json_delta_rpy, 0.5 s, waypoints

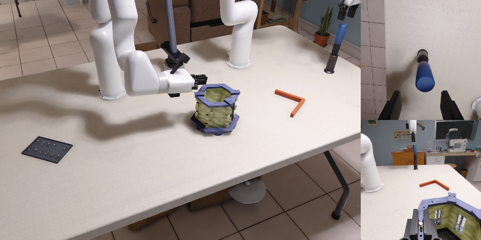R 376 -61 935, -1 99 -17, 100 1 -3, 6. L 305 698 1045, 0 0 -100, 10 -99 0, 56. Camera 1307 -566 1572, -72 33 -62, 42 91 0

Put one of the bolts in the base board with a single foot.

{"right": {"position": {"x": -0.1, "y": 0.3, "z": -4.5}, "rotation": {"roll": 0.1, "pitch": 0.0, "yaw": -0.2}, "grip": 0.06}, "left": {"position": {"x": 0.1, "y": 0.0, "z": 0.0}}}
